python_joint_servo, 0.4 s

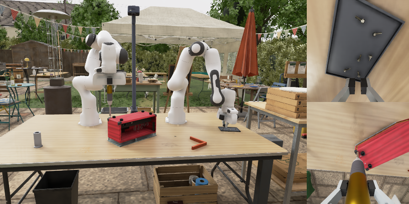R joints -21 -28 43 139 21 66 -178, 442 -173 1093, -3 0 -100, -11 99 0, 34. L joints -51 17 -1 153 15 14 33, 294 685 800, 2 -7 -100, 99 17 1, 10. Camera 1767 -81 1281, -97 14 -19, 13 99 2
right.servo_j([-0.375, -0.497, 0.756, 2.426, 0.372, 1.145, -3.102])
right.gripper.move(0.034)
left.servo_j([-0.897, 0.288, -0.023, 2.663, 0.255, 0.245, 0.570])
left.gripper.move(0.010)

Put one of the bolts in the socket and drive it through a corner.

right.servo_j([-0.372, -0.502, 0.752, 2.424, 0.372, 1.152, -3.102])
right.gripper.move(0.024)
left.gripper.move(0.019)
